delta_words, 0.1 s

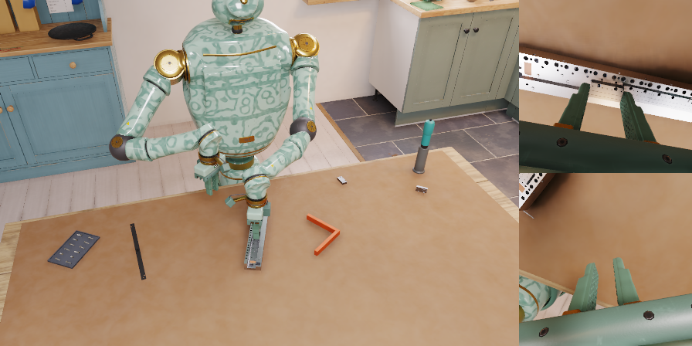R -176 989 1244, 0 100 0, -57 0 -82, 21. L -23 1063 1115, 0 100 -1, 11 1 99, 40. Base. Camera 1108, -1 60 80, 100 1 0

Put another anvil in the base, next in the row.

R right 0 L right 1 down 4 away 1 tipaway 1 close 6
